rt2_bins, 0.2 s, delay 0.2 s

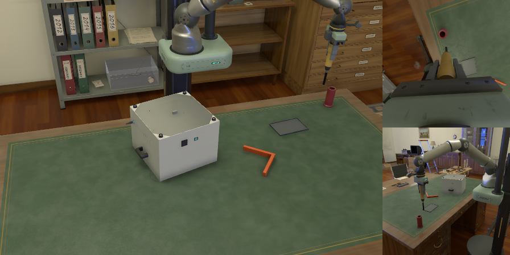R 376 570 272, -1 -1 -100, 98 -18 -1, 34. Base. Camera 1849 -535 1065, -78 25 -57, 29 96 2

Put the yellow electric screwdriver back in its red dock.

0 127 139 127 128 128 128 199 128 128 128
